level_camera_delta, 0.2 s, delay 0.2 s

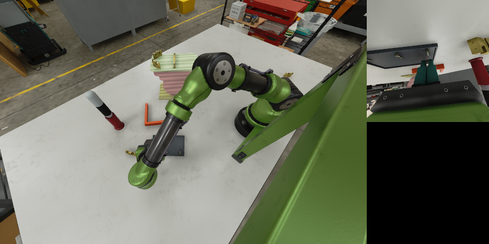R -124 504 199, -8 71 70, -99 0 -11, 6. Camera 1291, 0 86 51, 100 0 0

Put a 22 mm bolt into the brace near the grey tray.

R507472500488518467497
